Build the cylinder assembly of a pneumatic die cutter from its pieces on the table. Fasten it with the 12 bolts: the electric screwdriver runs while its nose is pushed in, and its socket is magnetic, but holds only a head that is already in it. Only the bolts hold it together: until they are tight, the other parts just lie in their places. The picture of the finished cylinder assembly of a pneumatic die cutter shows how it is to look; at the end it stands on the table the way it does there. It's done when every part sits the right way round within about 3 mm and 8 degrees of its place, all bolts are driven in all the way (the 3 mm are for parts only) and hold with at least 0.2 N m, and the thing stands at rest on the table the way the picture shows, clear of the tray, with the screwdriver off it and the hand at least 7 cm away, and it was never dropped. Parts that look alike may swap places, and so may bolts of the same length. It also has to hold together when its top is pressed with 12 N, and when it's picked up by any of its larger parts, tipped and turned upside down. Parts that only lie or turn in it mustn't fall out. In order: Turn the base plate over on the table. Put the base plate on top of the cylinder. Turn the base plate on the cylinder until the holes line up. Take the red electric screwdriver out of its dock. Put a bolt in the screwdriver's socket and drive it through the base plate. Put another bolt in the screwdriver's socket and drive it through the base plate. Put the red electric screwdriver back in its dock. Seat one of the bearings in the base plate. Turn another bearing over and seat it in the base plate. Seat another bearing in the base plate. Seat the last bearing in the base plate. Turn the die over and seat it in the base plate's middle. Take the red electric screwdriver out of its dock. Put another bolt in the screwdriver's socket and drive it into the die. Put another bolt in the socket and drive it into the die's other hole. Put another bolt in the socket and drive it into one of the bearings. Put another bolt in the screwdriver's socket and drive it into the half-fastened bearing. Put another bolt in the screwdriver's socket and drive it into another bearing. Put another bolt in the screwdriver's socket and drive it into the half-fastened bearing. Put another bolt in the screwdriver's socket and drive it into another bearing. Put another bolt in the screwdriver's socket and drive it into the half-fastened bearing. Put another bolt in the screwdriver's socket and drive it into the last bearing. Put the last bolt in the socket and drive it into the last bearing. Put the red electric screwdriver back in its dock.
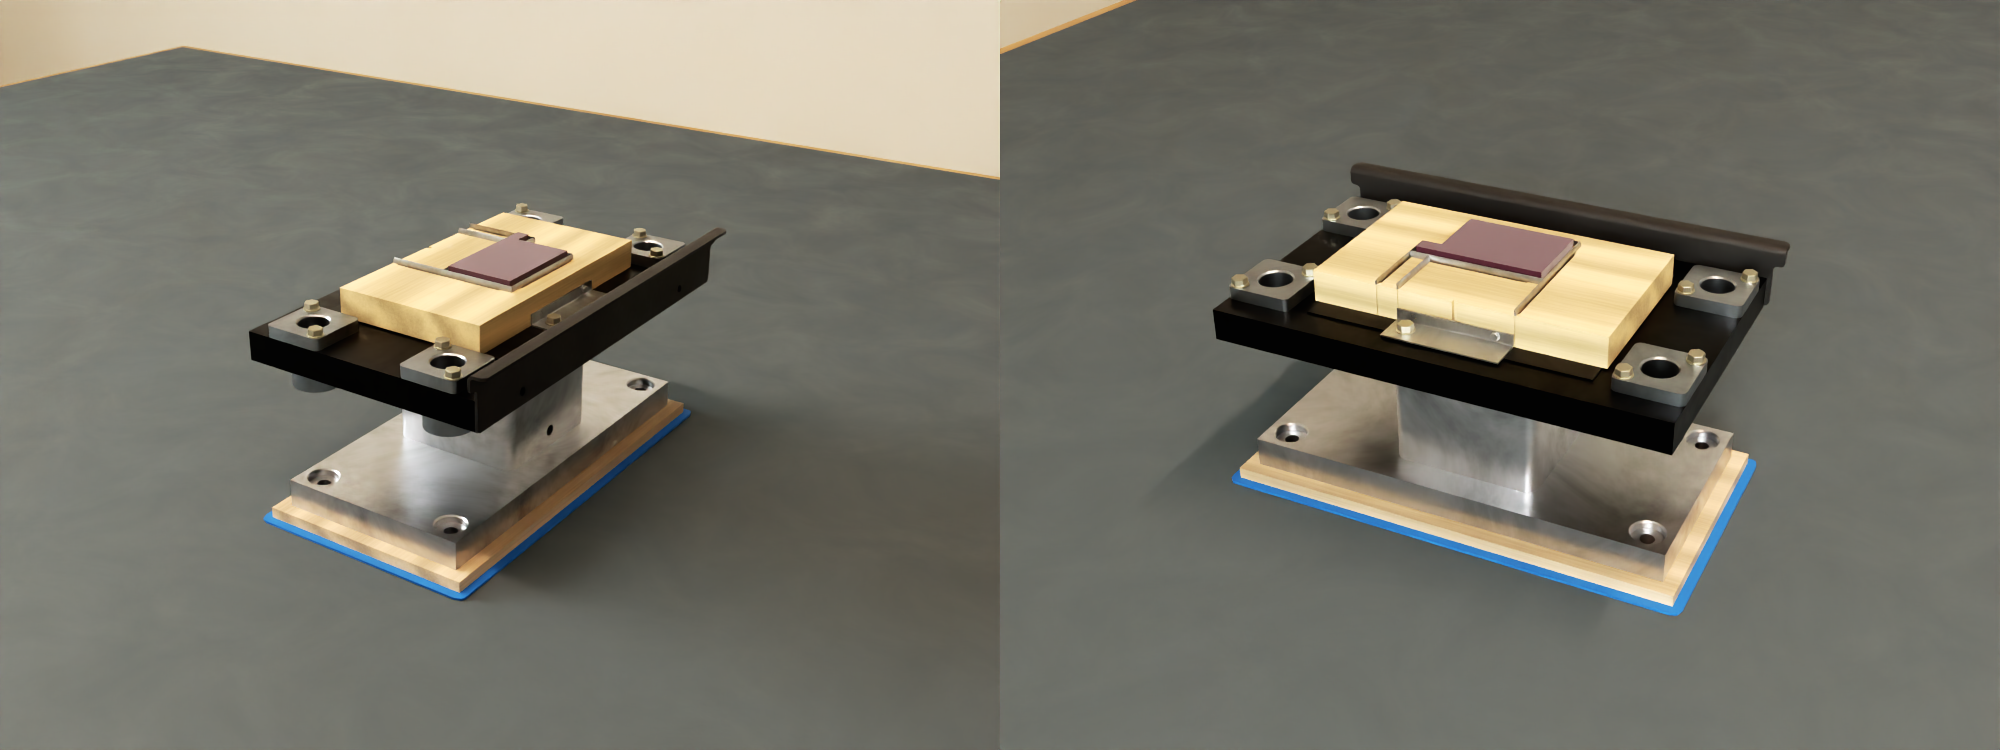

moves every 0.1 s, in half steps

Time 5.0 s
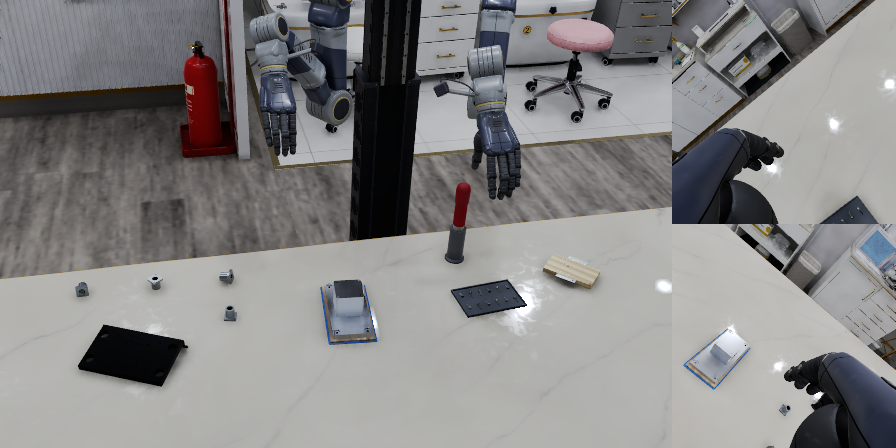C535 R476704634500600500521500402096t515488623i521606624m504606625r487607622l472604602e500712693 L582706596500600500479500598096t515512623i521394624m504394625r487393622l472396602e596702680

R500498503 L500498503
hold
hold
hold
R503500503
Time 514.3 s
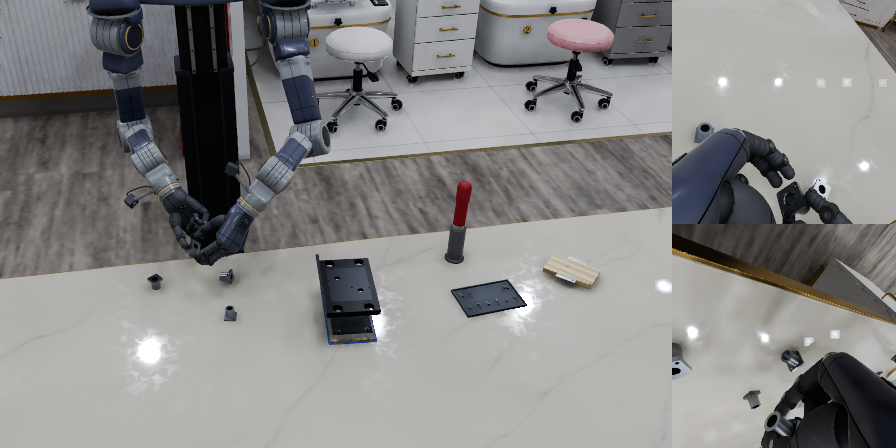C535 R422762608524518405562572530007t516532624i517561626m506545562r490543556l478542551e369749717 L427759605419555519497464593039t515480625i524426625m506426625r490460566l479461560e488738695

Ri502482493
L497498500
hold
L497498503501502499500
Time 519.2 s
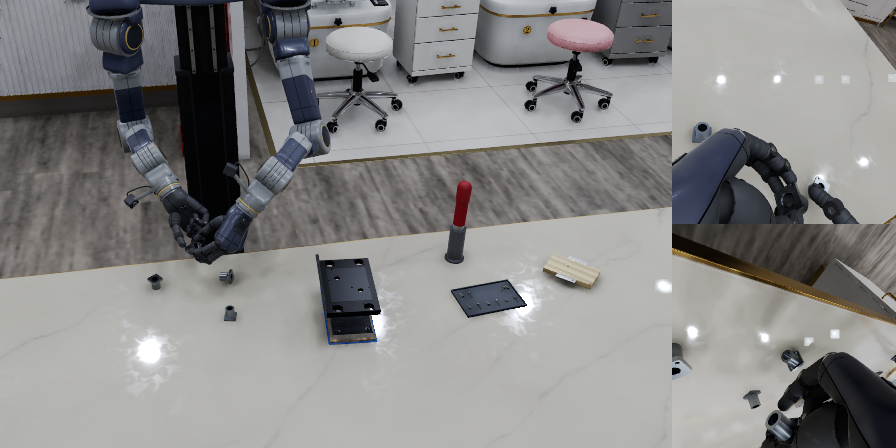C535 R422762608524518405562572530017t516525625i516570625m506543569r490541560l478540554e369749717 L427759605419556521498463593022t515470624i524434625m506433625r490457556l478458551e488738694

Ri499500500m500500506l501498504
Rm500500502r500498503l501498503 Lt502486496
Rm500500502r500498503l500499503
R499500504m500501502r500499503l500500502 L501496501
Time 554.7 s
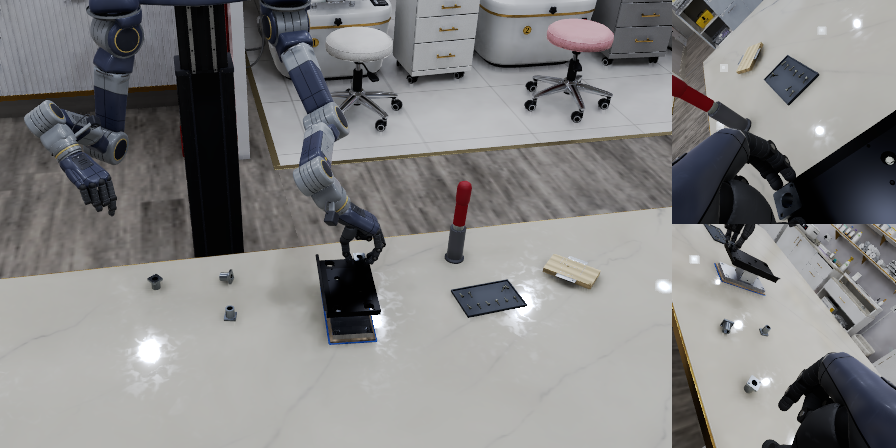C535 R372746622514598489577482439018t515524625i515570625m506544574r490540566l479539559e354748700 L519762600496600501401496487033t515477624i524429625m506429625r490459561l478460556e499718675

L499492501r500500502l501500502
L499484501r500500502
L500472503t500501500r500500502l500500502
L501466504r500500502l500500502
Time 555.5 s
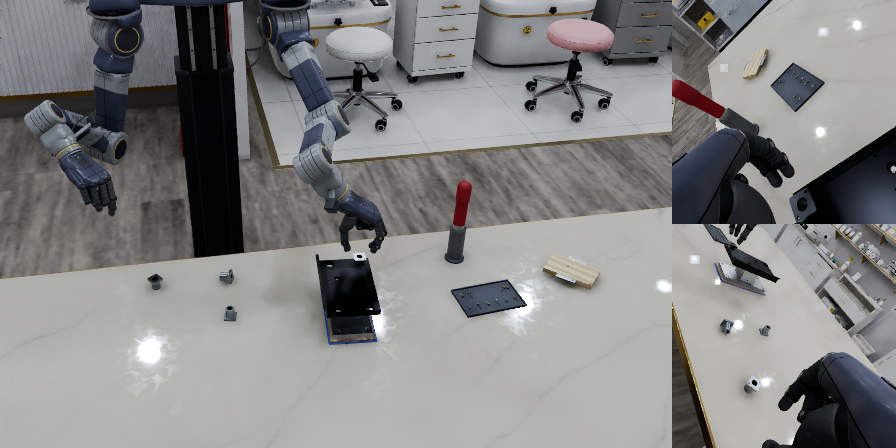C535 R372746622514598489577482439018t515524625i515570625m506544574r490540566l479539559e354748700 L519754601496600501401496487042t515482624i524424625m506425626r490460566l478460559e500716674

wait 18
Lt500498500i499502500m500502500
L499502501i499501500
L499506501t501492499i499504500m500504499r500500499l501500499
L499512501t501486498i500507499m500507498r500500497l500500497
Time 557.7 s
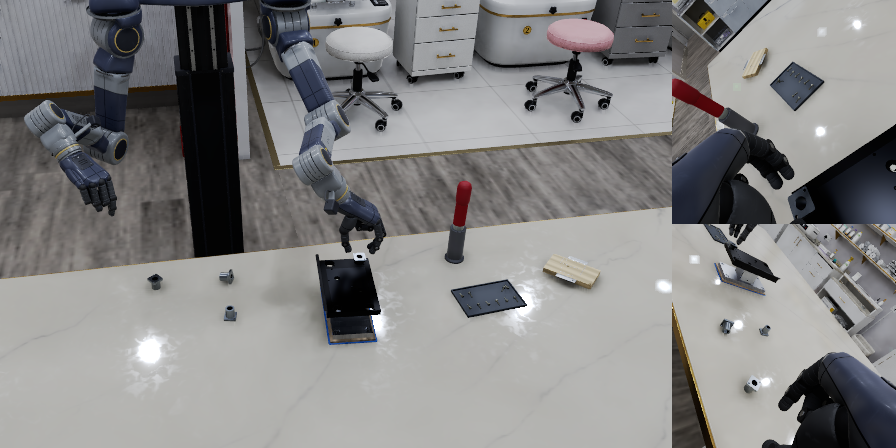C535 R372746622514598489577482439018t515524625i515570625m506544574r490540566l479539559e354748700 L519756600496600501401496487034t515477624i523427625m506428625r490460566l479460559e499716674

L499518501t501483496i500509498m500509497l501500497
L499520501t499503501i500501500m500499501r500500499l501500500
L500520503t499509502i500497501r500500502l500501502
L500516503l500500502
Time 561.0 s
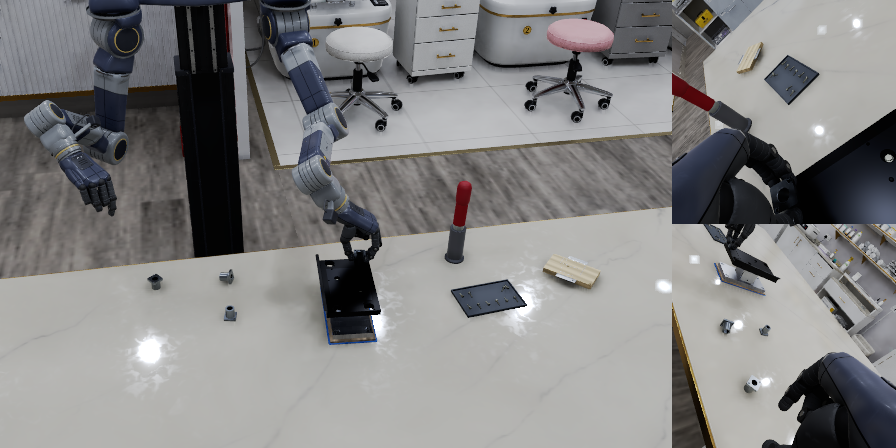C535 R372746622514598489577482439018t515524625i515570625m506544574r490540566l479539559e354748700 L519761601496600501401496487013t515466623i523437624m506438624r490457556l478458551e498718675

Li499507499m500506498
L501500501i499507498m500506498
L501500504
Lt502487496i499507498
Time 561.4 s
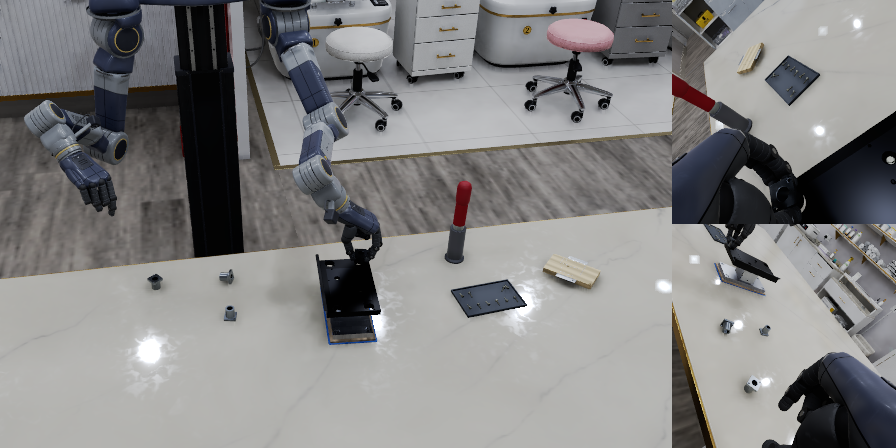C535 R372747622514598489577482439018t515524625i515570625m506544574r490540566l479539559e354748700 L519761601496600501401496487013t515466623i523438625m506439624r490457556l478458551e498718675

L499500504
hold
L499500501
hold
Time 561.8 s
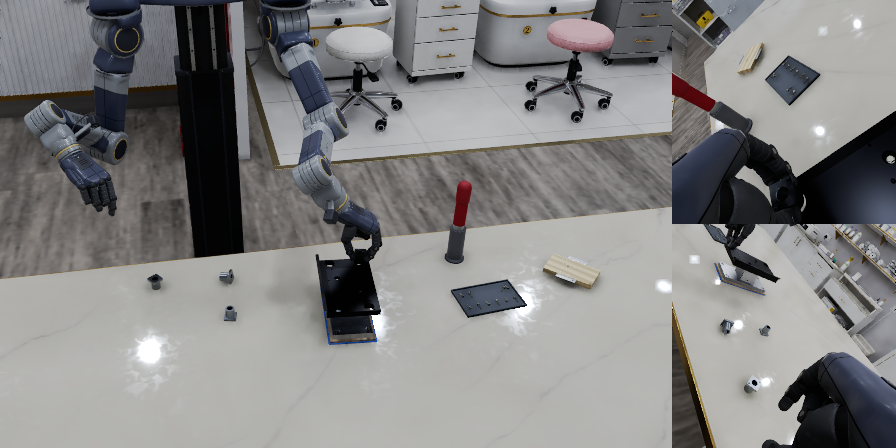C535 R372746622514598489577482439018t515524625i515570625m506544574r490540566l479539559e354748700 L519761601496600501401496487013t515466623i523437625m506439624r490457556l478458551e498718675

hold
hold
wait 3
L500502503
L499502501m499505499
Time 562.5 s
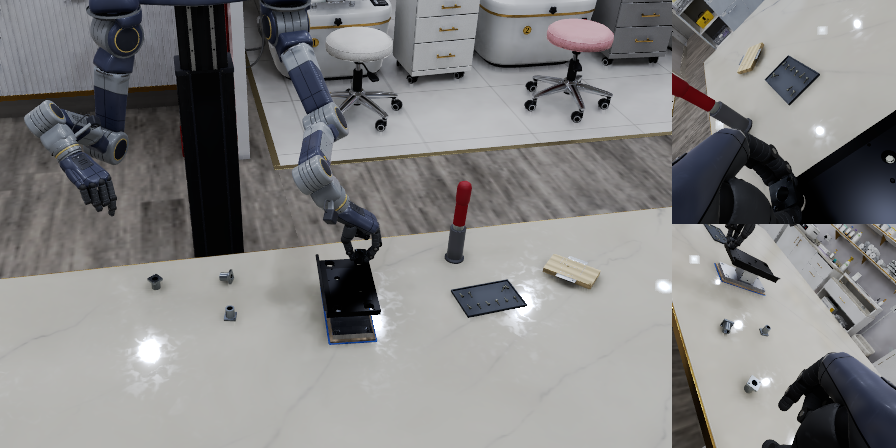C535 R372746622514598489577482439018t515524625i515570625m506544574r490540566l479539559e354748700 L519761601496600501401496487013t515466623i523437625m506439624r490457556l478458551e498718675

L499504501
Li499508498
Lt501487496
hold
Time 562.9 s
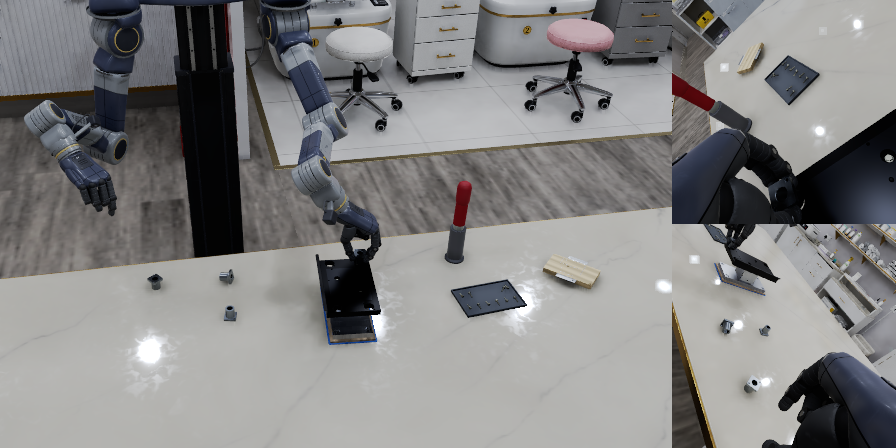C535 R372746622514598489577482439018t515524625i515570625m506544574r490540566l479539559e354748700 L518762601496600501401496487013t515466623i523438625m505439625r490457556l478458551e498718675

hold
hold
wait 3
L500500503
L500494503
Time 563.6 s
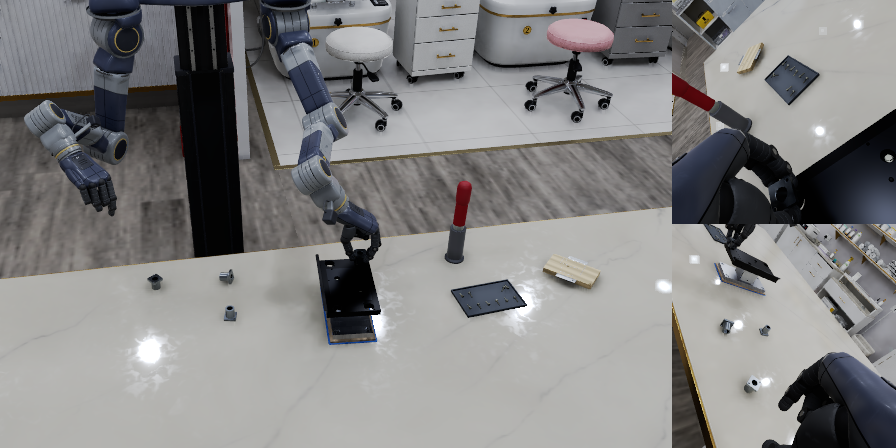C535 R372746622514598489577482439018t515524625i515570625m506544574r490540566l479539559e354748700 L518762601496600501401496487012t515466623i523437625m505439625r490457556l478458551e498718675

L500490503
L503484503i499508497
L501486504
L500492503t501488496e506490497
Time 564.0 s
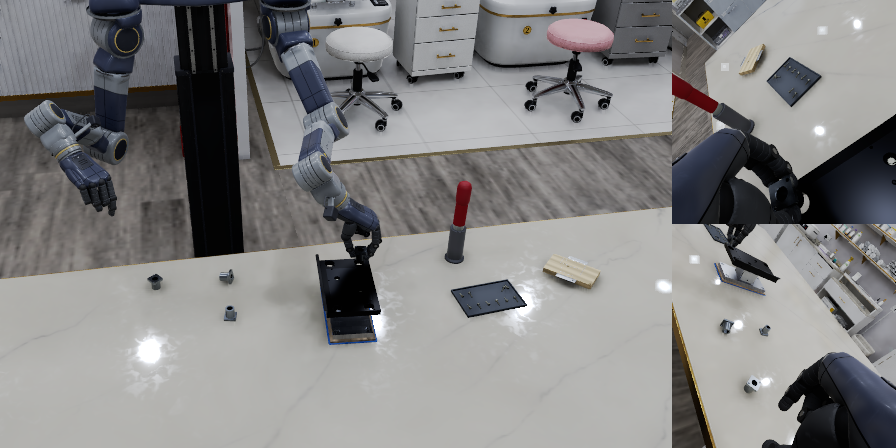C535 R372746622514598489578482439018t515524625i515570625m506544574r490540566l479539559e354748700 L518759601496600501401496487012t515466623i524438625m505439625r490457556l478458551e499718675

hold
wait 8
Lt502488496
Lm501505498
hold
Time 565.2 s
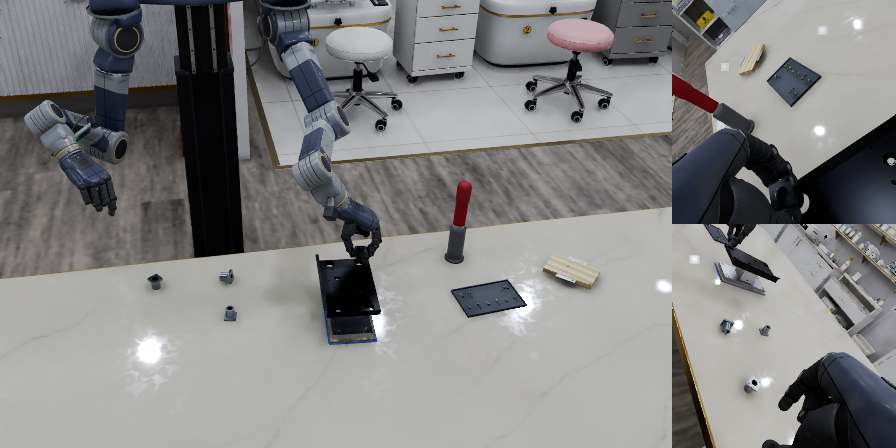C535 R372746622514598489577482439018t515524625i515570625m506544574r490540566l479539559e354747700 L519759601496600501401496487013t515466623i524438625m506439625r490457556l478458551e499717675

hold
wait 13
Li498508497
hold
hold
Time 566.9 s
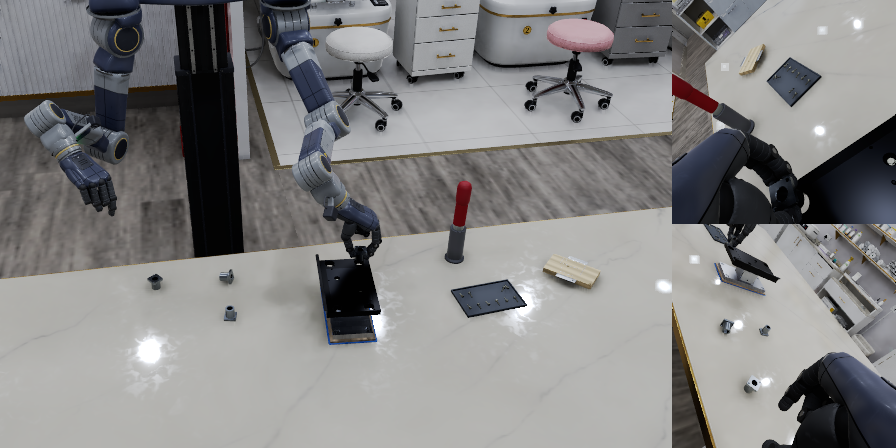C535 R372746622514598489577482439018t515524625i515570625m506544574r490540566l479539559e354747700 L519759601496600501401496487013t515466623i523438625m506439625r490457556l478458551e499717675

hold
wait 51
Lm499506497
hold
Li499508498
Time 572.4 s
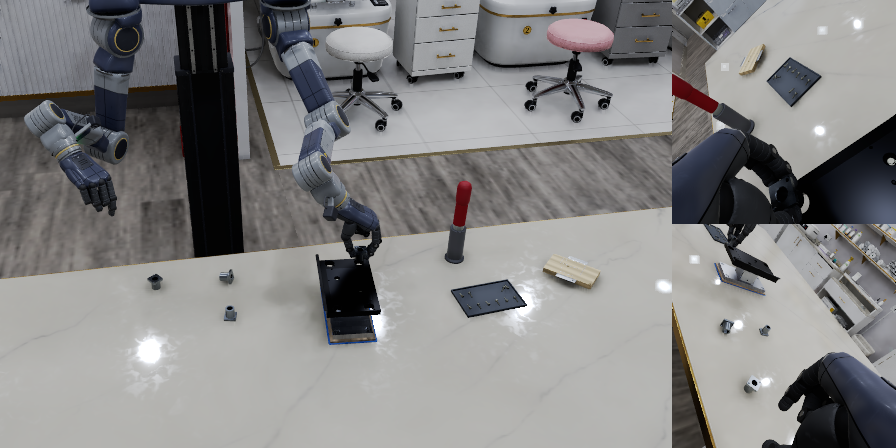C535 R372746622514598489577482439018t515524625i515570625m506544574r490540566l479539559e354747700 L519759601496600501401496487012t515466623i523438625m506439624r490457556l478458551e499717675

Lm500505498
hold
hold
Lt501488496
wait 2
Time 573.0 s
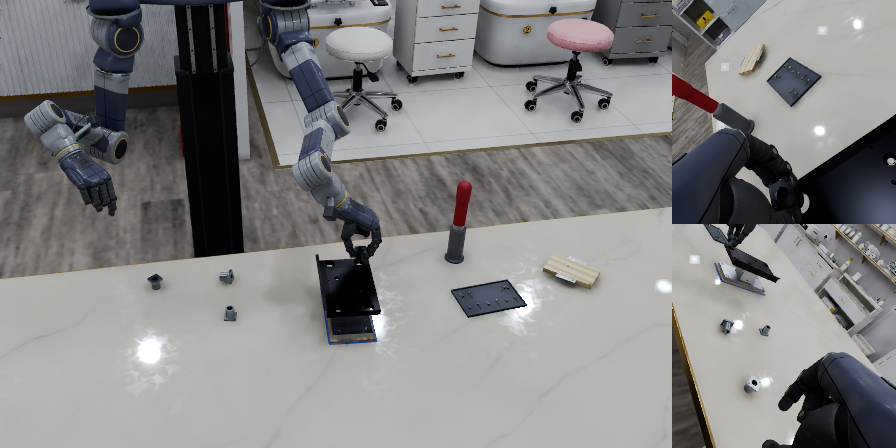C535 R372746622514598489577482439018t515524625i515570625m506544574r490540566l479539559e354747700 L519759601496600501401496487012t515466623i524438625m506439625r490457556l478458551e499717675

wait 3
L499496501
L497494500
L496492496i499509497
L492488489
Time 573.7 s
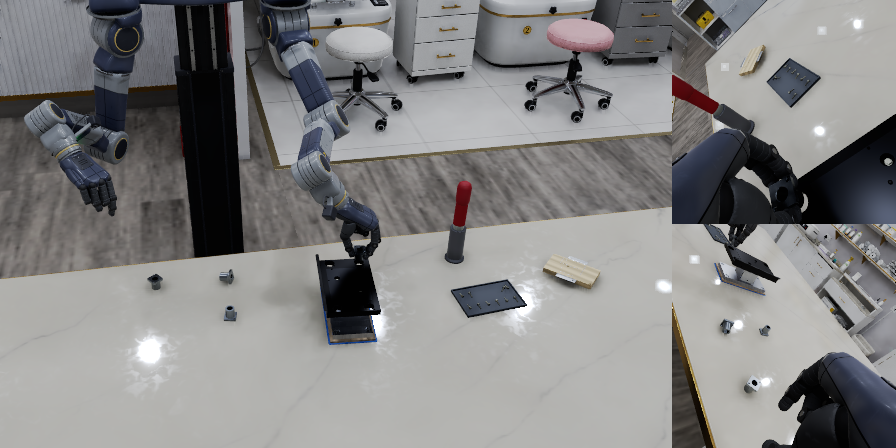C535 R372746622514598489577482439018t515524625i515570625m506544574r490540566l479539559e354747700 L518758600496600501401496487012t515466623i524438625m506439625r490457556l478458551e499716674

L484488482500500497500
L479492476500500494500
L477496472499500493500i498508497
L483502475
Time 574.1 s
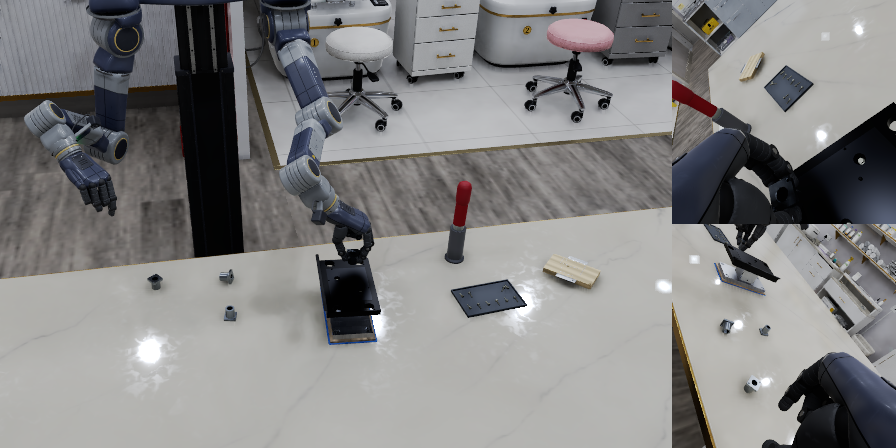C535 R372747622514598489577482439018t515524625i515570625m506544574r490540566l479539559e354747700 L514757594500600501401500487012t515466623i524438625m506439624r490457556l478458551e494711669

L490506482499500496500m500504498
L496510490
L500510497
L500506500
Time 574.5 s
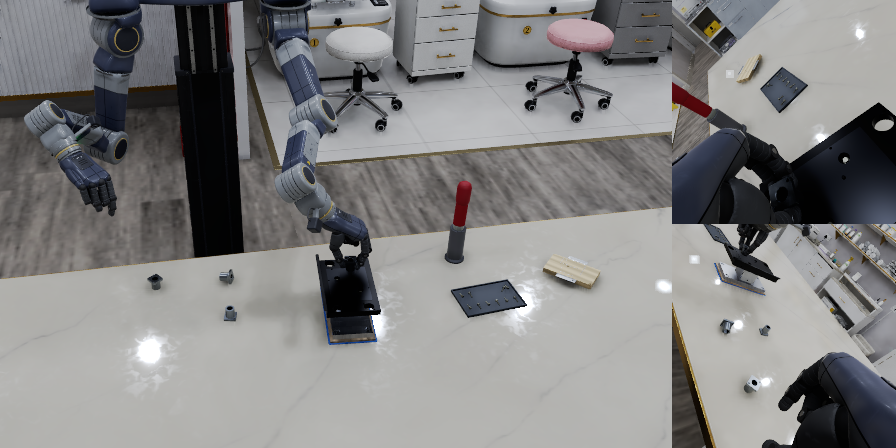C535 R372746622514598489577482439018t515524625i515570625m506544574r490540566l479539559e354747700 L513760591501600501401501487013t515466623i524438625m506439624r490457556l478458551e491709667

L501502501
hold
hold
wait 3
L500500503
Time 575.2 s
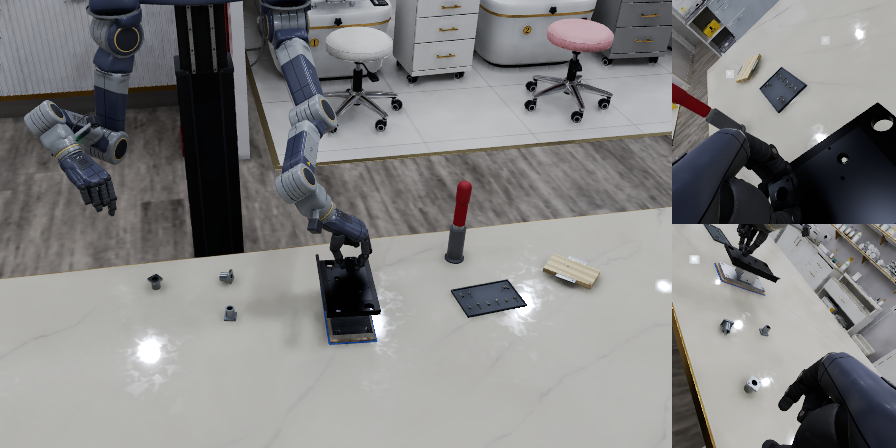C535 R372746622514598489577482439018t515524625i515570625m506544574r490540566l479539559e354747700 L513760591501600501401501487013t515466623i524438625m506439624r490457556l478458551e491709666

L501502504
L501504504
L501506504
L500506503
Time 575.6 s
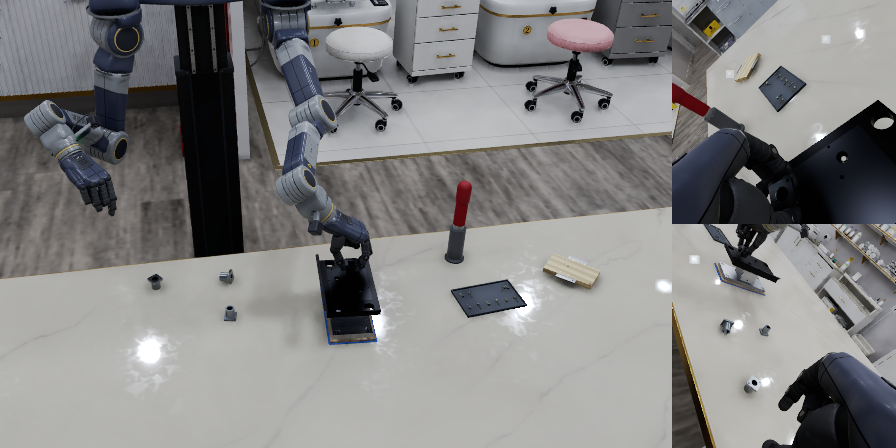C535 R372746622514598489577482439018t515524625i515570625m506544574r490540566l479539559e354747700 L513761591501600501401501487013t515466623i524438625m506439624r490457556l478458551e491709667

L499504501i499509497
L499504501
L500506500
L500498503t502489497
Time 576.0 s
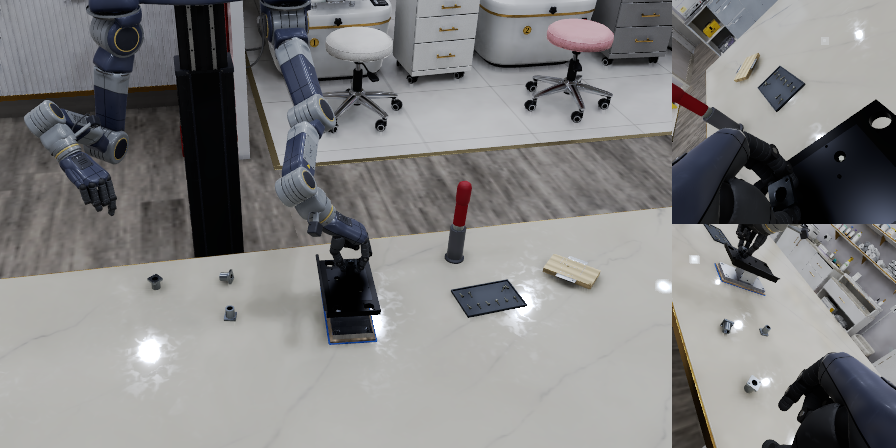C535 R372746622514598489577482439018t515524625i515570625m506544574r490540566l479539559e354747700 L513762591501600500401501487012t514466623i524438624m506439624r490457556l478458551e490709666

L500498503m500505499
hold
Lm500504499
Lt502488496
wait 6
Lt501494498i499504499m500502499
Lt500499500i500501500m500501500
Lt500501500i500498500m500498500
Lt500503500i500497500m500497500
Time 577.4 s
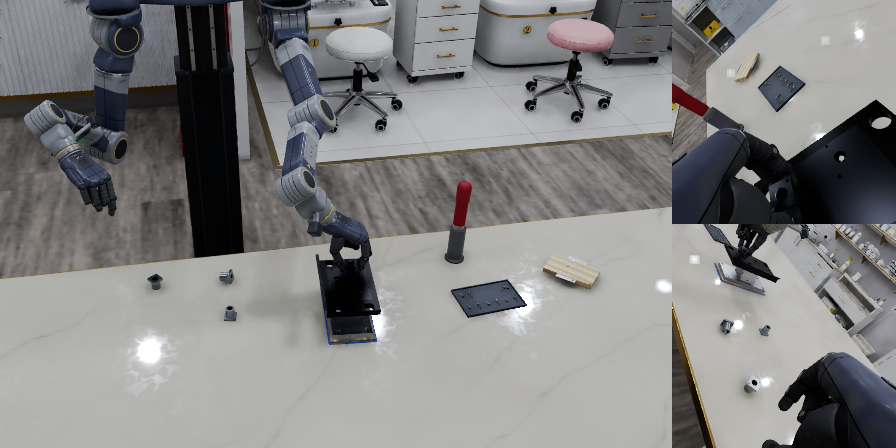C535 R372746622514598489577482439018t515524625i515570625m506544574r490540566l479539559e354747700 L513762591501600501401501487015t514467624i524437625m506438625r490457556l478458551e490709666

Lt500504500i500496500m500496500
Lt500509500i500492500m500491500r500501502l500501501
Lt501510500i500492500m500491500r500503503l500501503
Lr500502506l500501503
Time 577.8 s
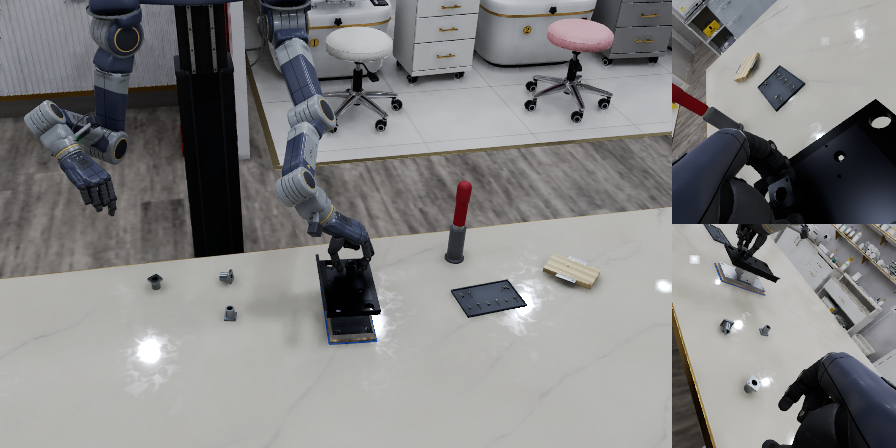C535 R372747622514598489577482439018t515524625i515570625m506544574r490540566l479539559e354747700 L513762591501600501401501487031t514475624i524430625m506430625r491459558l478459552e490709666

Lt501504501i499497501r500501504l501501506
Lt500502501m501498501l501501505
Lm501499500r500500502
hold
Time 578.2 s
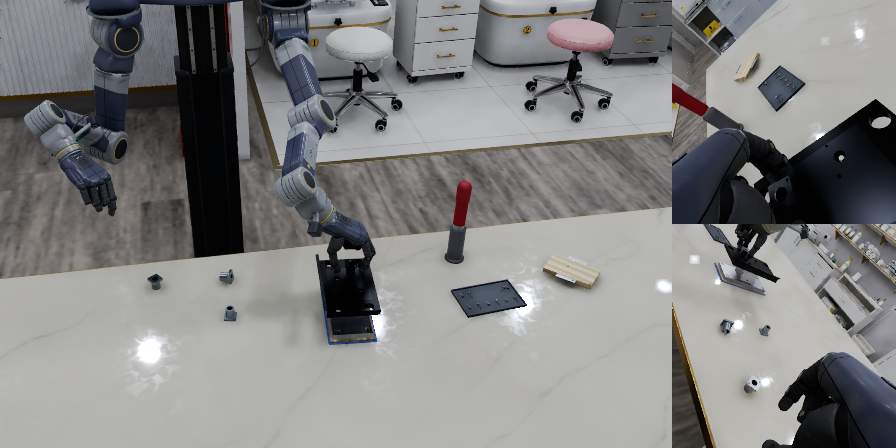C535 R372746622514598489577482439018t515524625i515570625m506544574r490540566l479539559e354747700 L513762591501600501401501487039t515480625i523426626m507426625r491460563l479460558e490709666

Lr500500502l500501501
Lr500500502
L501494504
L500486506r500500502
L499478504
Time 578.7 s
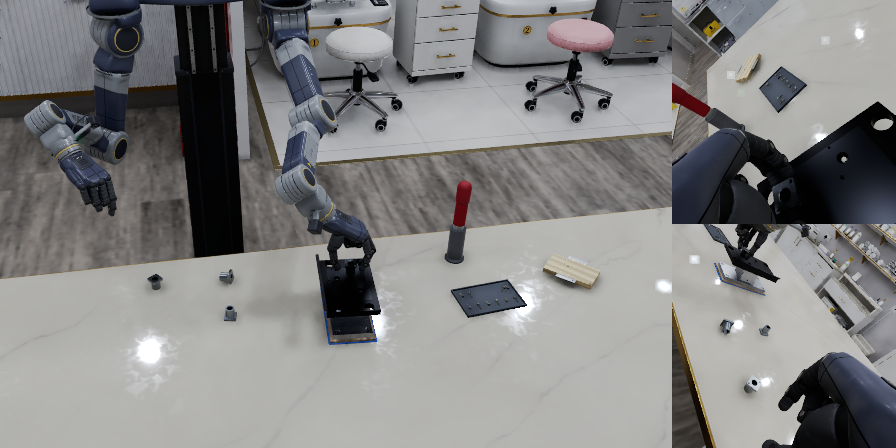C535 R372746622514598489577482439018t515524625i515570625m506544574r490540566l479539559e354747700 L513760591501600501401501487039t515480625i523426626m507426625r491460565l479461559e491709667

L499468501
L499466501
L497474503
L499486504
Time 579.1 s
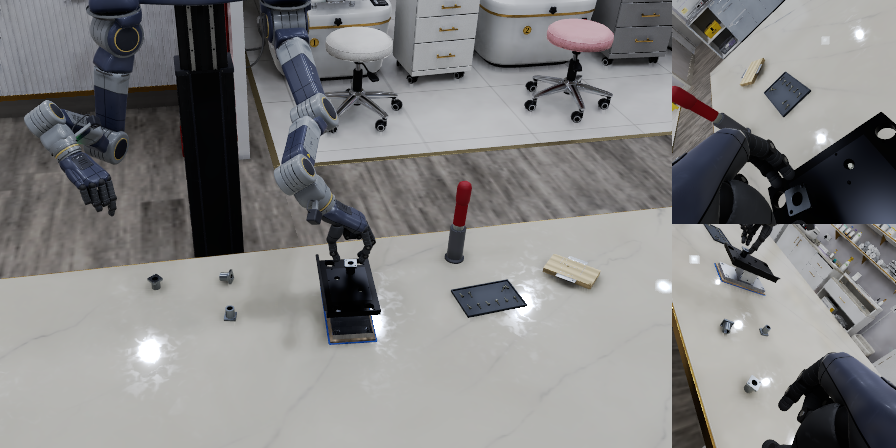C535 R372746622514598489577482439018t515524625i515570625m506544574r490540566l479539559e354747700 L513754591501600501401501487039t515480625i523426626m507426625r491460566l479461559e491708666

L500494503
hold
hold
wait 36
L500498503500502500500
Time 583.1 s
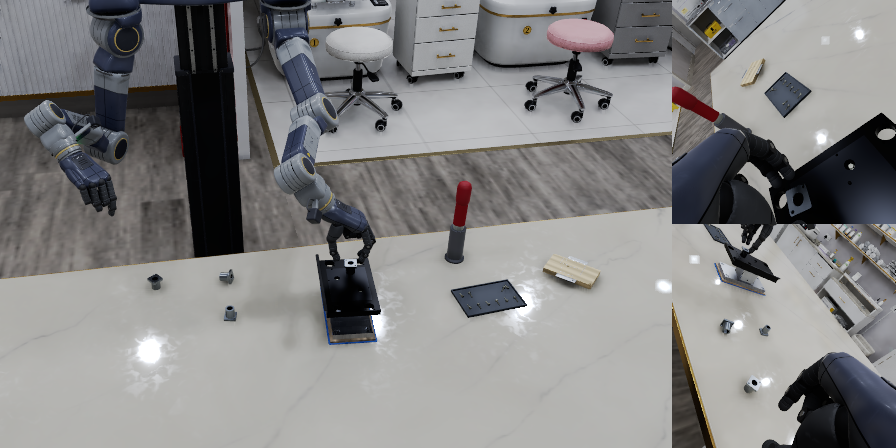C535 R372746622514598489577482439018t515524625i515570625m506544574r490540566l479539559e354747700 L513754591501600501401501487039t515480625i523426626m507426625r491460566l479461559e491708666

L500498503500508500500
L501496504500516500500
L503494503500528500500
L503494503500538500500
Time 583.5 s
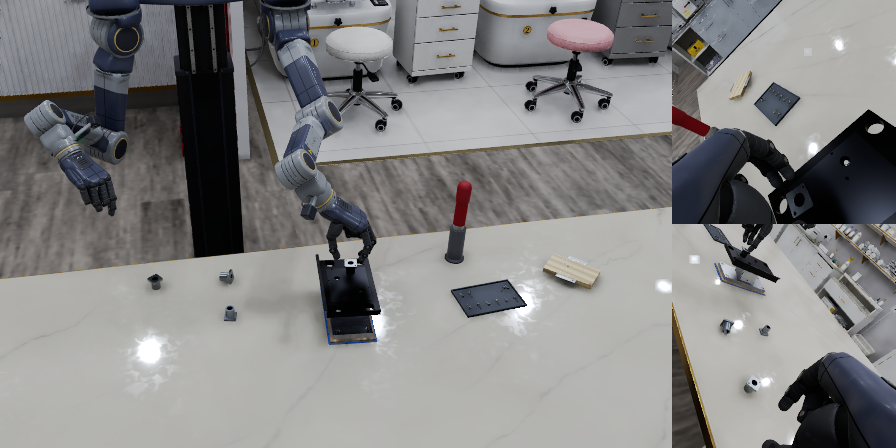C535 R372747622514598489577482439018t515524625i515570625m506544574r490540566l479539559e354747700 L513753591501600501400501503039t515480625i523426626m507426625r491460566l479461559e494711669

L503494503500546500500
L500492503499552501500
L500492503499554501500
L500492503500552500500
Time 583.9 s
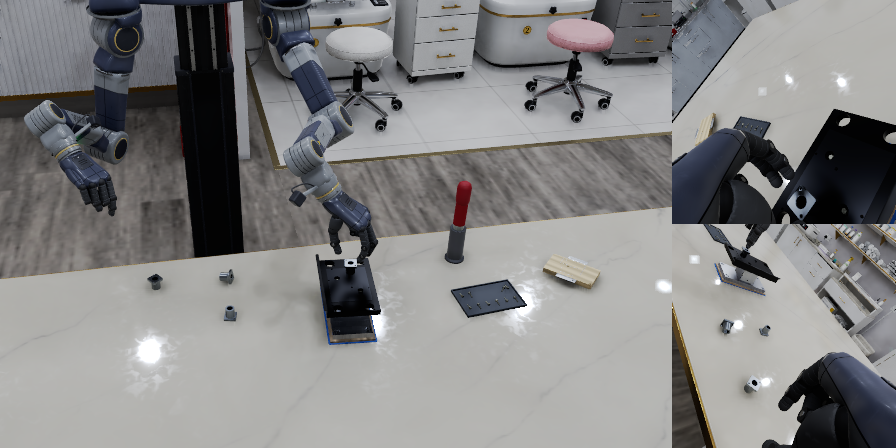C535 R372746622514598489577482439018t515524625i515570625m506544574r490540566l479539559e354747700 L513752591501600500409501541039t515480625i523426626m507426625r491460566l479461559e501718677

L501492501501552501500e532514533
L501492501501552501500
L501492501499556501500
L499492501499558501500
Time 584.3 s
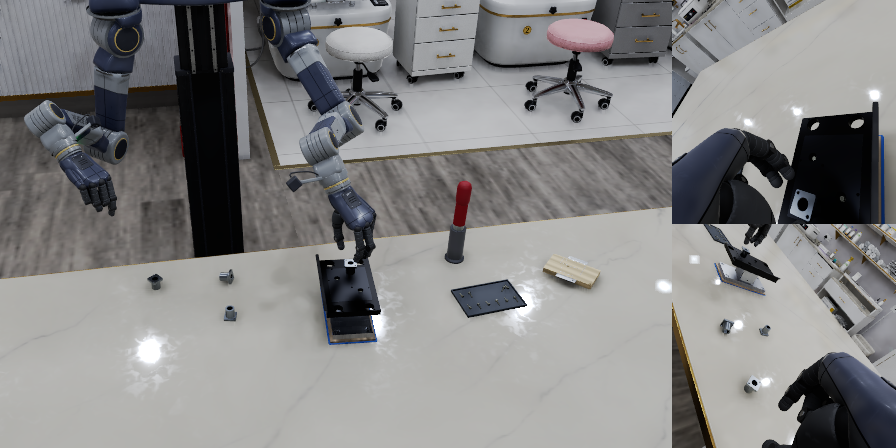C535 R372747622514598489577482439018t515524625i515570625m506544574r490540566l479539559e354747700 L513750591500600500433500574039t515480625i523426626m507426625r491460566l479461559e508722685

L500490503500554500500
L501488501500552500500
L501490501500552500500e525492517
L501490501500552500500
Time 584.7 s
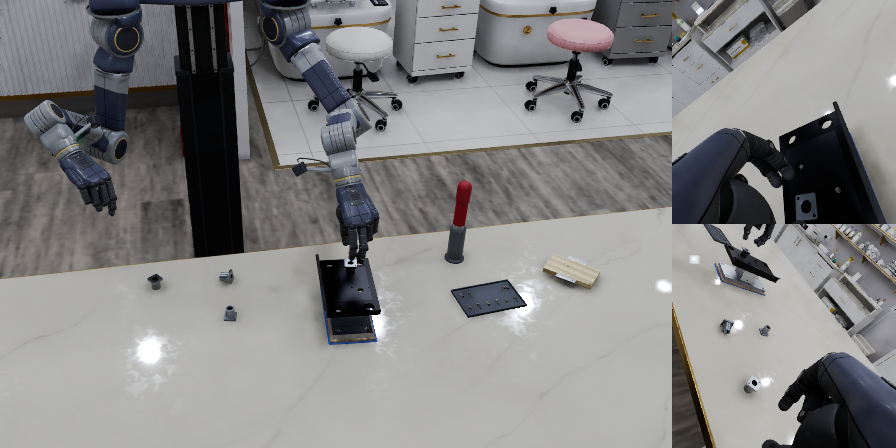C535 R372746622514598489578482439018t515524625i515570625m506544574r490540566l479539559e354747700 L513748591501600500467500594039t515480625i523426626m507426625r491460566l479461559e513722690

L501490501501548501500
L501492501500540503500
L501496501499528501500
L500498503500516500500
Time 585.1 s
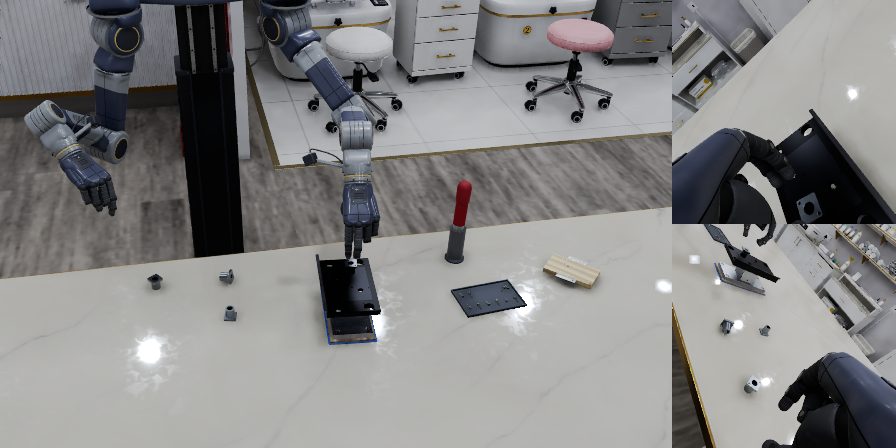C535 R372746622514598489577482439018t515524625i515570625m506544574r490540566l479539559e354747700 L513747591500600500493500600039t515480625i523426626m507426625r491460566l479461559e516720691

hold
L499498501500502500500
hold
hold
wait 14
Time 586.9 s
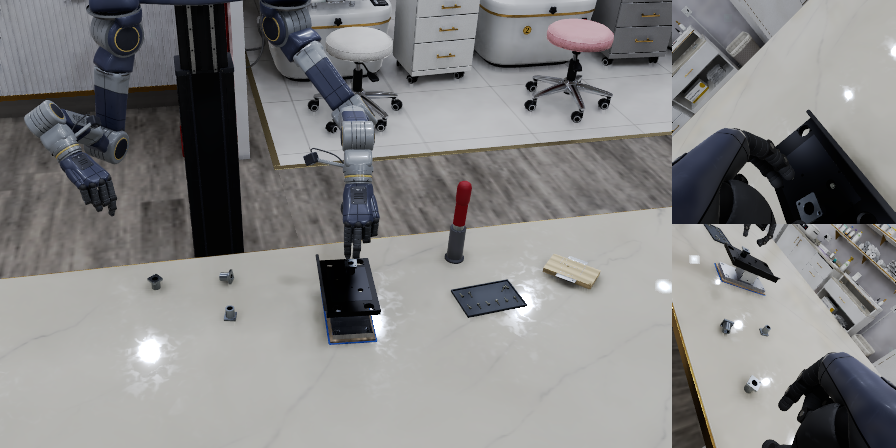C535 R372746622514598489577482439018t515524625i515570625m506544574r490540566l479539559e354747700 L513747591500600500495500600039t515480625i523426626m507426625r491460566l479461559e516720691

L500502503
L500508503
L500516503500502500500
L500524503500504500500
